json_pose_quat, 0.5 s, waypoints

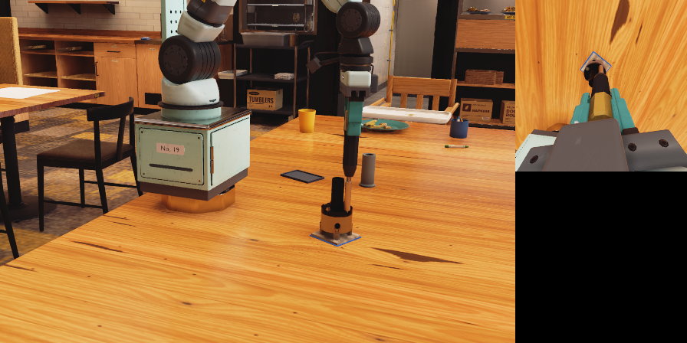R 429 -104 257, 0 -1 -100, 38 -92 1, 30. Camera 705 -1314 498, -36 89 -27, 93 38 1
{"arm": {"position": [0.429, -0.104, 0.257], "rotation": [0.003, 0.981, 0.196, 0.000], "gripper": 0.030}}

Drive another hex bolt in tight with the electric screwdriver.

{"arm": {"position": [0.429, -0.104, 0.253], "rotation": [0.000, 0.981, 0.193, -0.001], "gripper": 0.000}}
